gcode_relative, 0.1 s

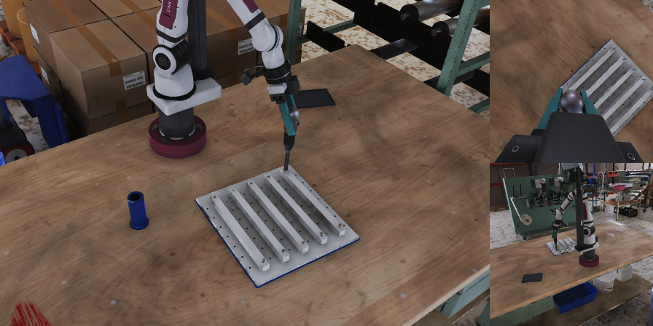R 310 171 183, 27 20 -94, 60 -80 0, 34. Camera 1101 -553 968, -61 45 -65, 57 82 3

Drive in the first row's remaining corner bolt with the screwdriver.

G91 G1 X0.0 Y0.0 Z0.0 A0.0 B0.0 C0.0 S0.0
